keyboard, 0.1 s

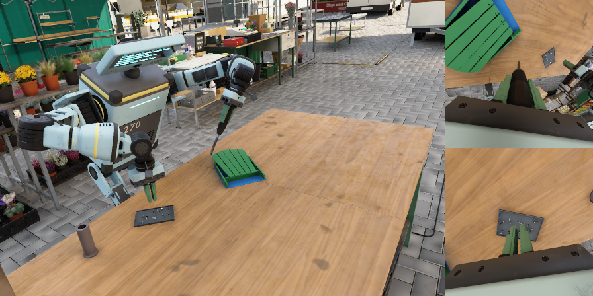R -307 615 975, 0 100 0, -83 0 -56, 7. L -32 462 1299, -45 86 -25, -47 -47 -75, 33. Base. Camera 1484, -4 41 91, 100 9 0

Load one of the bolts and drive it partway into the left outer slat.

R> a4 f4 w16 e6 L> x33
